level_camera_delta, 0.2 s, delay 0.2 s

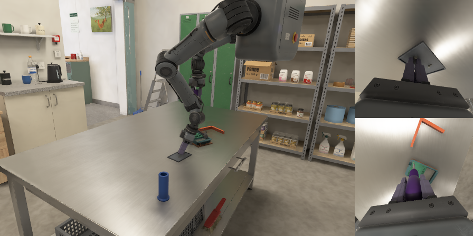R 129 301 1441, 0 100 0, 92 0 -39, 34. L 36 541 1144, -37 93 0, -1 0 -100, 8. Base. Camera 561, 1 29 96, 100 -3 0

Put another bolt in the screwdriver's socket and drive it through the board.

R500499500500500500490 L499500500500500500492
